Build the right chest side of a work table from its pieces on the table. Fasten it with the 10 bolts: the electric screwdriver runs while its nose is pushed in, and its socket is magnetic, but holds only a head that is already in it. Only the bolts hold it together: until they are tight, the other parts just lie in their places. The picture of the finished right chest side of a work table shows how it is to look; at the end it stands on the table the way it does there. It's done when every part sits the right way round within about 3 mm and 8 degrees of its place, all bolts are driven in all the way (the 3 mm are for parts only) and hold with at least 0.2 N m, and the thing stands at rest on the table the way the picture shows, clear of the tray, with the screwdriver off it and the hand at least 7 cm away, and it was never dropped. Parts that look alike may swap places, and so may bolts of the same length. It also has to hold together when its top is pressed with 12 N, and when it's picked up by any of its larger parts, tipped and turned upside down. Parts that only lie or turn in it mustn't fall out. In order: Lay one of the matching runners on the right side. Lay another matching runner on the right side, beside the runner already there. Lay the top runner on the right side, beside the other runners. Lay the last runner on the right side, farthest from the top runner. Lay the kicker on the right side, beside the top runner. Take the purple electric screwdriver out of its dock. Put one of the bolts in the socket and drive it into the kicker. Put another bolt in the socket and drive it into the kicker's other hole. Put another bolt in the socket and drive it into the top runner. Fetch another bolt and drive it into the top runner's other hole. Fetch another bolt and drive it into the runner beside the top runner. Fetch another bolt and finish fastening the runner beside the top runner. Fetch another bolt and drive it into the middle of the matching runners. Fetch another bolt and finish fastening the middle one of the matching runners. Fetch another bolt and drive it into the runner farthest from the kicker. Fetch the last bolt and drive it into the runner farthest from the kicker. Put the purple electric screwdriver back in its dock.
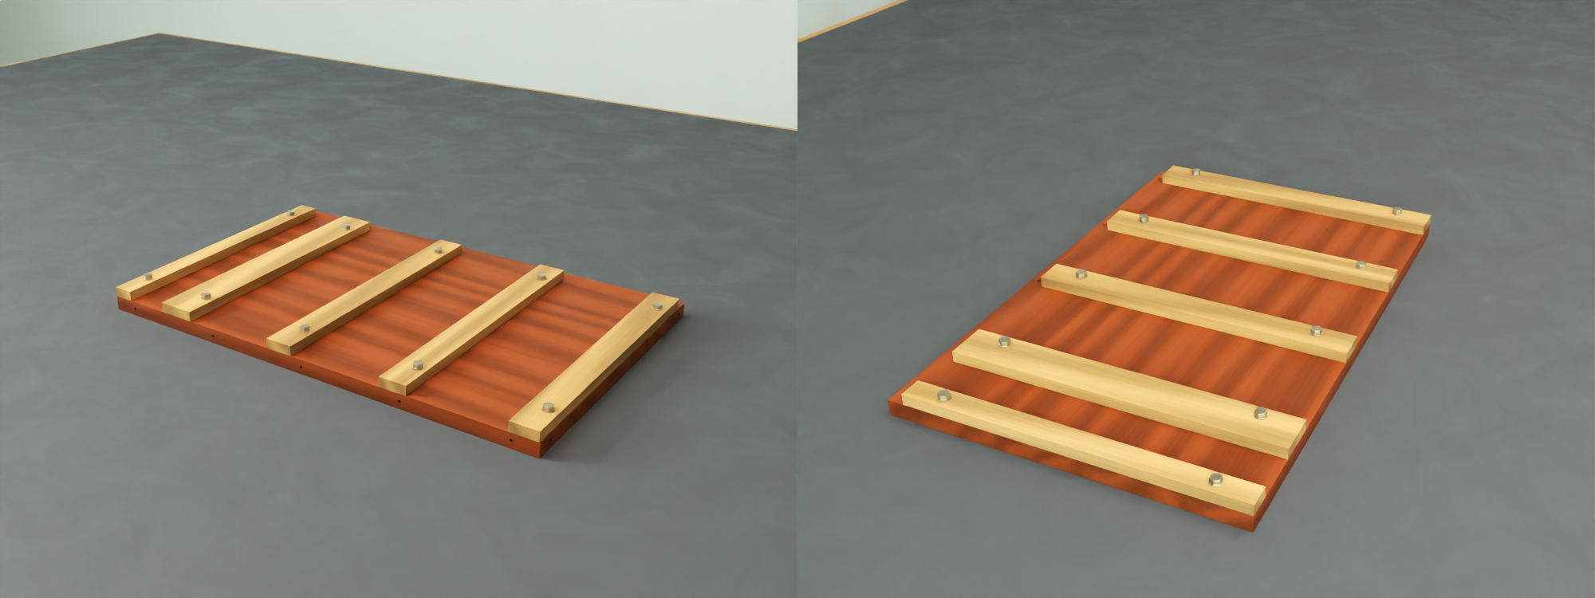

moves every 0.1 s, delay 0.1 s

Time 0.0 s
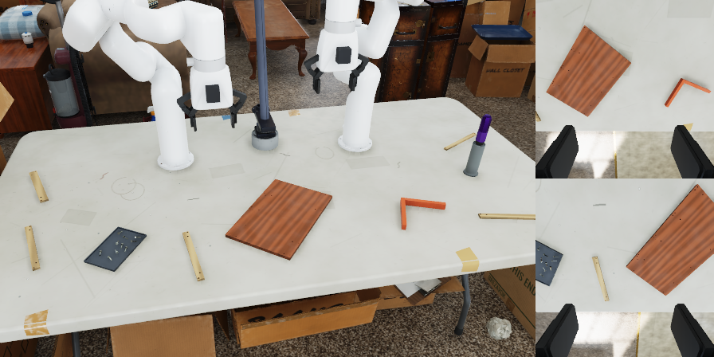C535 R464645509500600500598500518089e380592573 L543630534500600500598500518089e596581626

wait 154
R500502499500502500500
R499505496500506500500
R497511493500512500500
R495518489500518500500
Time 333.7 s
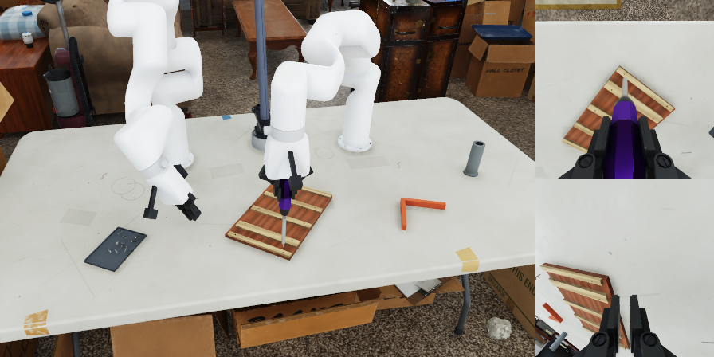C535 R445702491547588494437538567010e420581575 L509669471499600501402500482027e550610569

R475502489515539506500
R476502488513539505500 L500499500500500499500
R475503489511539504500
R475502489510540504500
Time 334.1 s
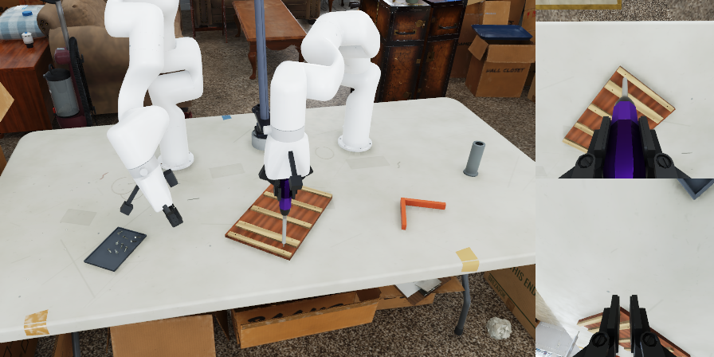C535 R435703486537592489479519596010e420581574 L509669471500600501402500482027e550610569

R476502489509540504500
R476501489508541503500
R475501488506542502500
R475501488505542501500
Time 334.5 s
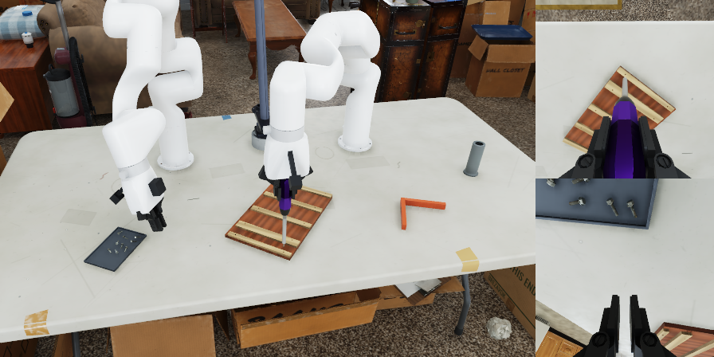C535 R424703481524596483538507592010e420582573 L509669471500600501402500482027e550610569

R476502489504541500500
R475502489502542500500
R476504489501541499500e510503490
R476506488500541499500
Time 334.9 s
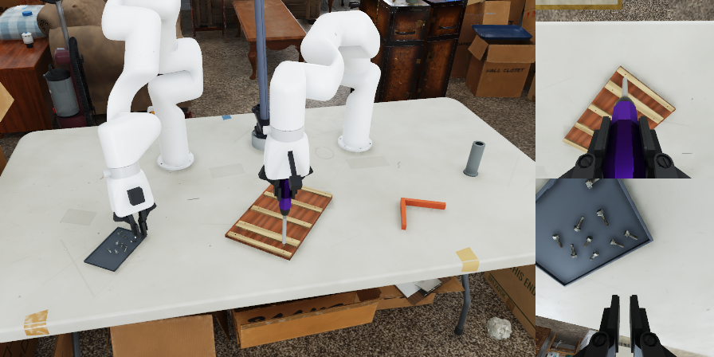C535 R413704477511597477585503553010e421582570 L509669471500600501402500482027e550610569

R477506489498537499500
R480507491498532499500
R486509494498523499500
R491510495498515499500
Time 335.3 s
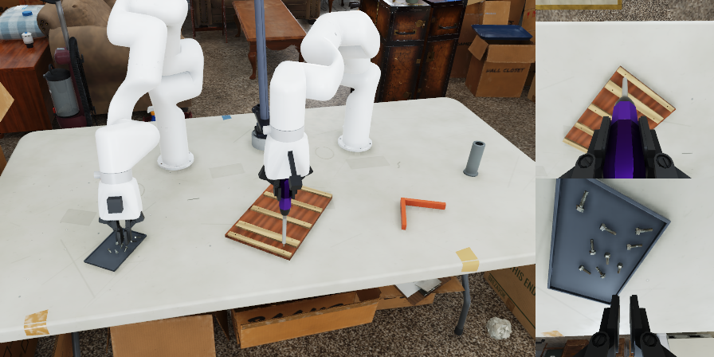C535 R404708472499596472600501500010e428585563 L509669471500600501402500482027e550610569

R495509498499509499500
R499506498499504500500
R500504499499502500500
hold
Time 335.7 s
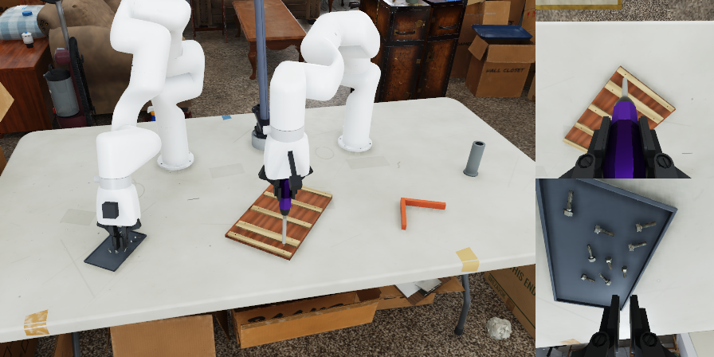C535 R402711471498596471600500491010e429587560 L509669471500600501402500482027e550610569

hold
hold
hold
hold
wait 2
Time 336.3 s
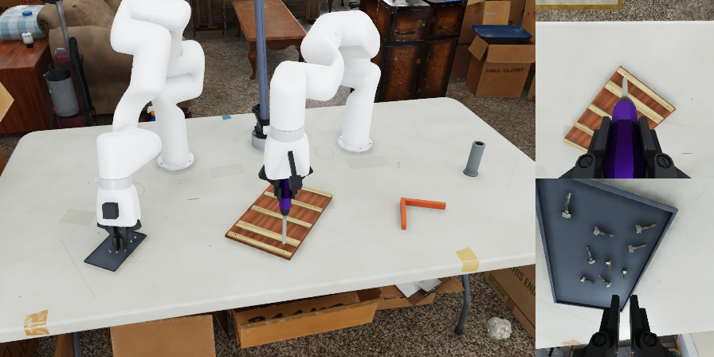C535 R402711471498596471600500491010e429587560 L509669471500600501402500482027e550610569

hold
hold
hold
hold
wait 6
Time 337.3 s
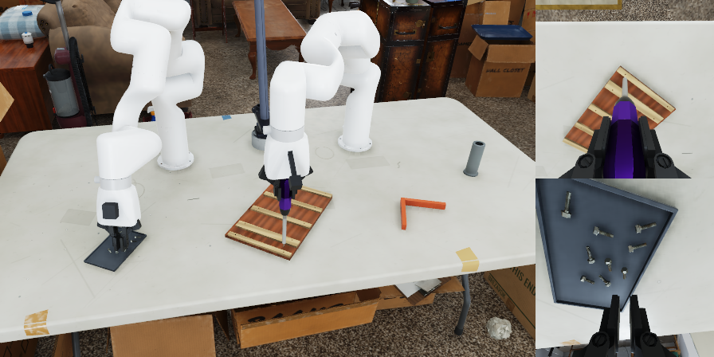C535 R402711471498596471600500491010e429587560 L509669471500600501402500482027e550610569

hold
hold
hold
hold
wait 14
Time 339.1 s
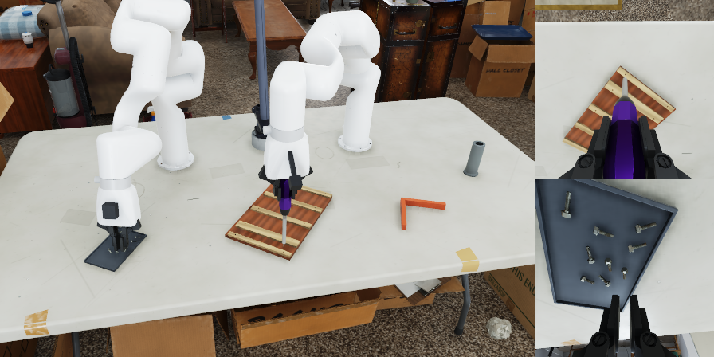C535 R402711471498596471600500491010e429587560 L509669471500600501402500482027e550610569

hold
hold
hold
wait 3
L500501500
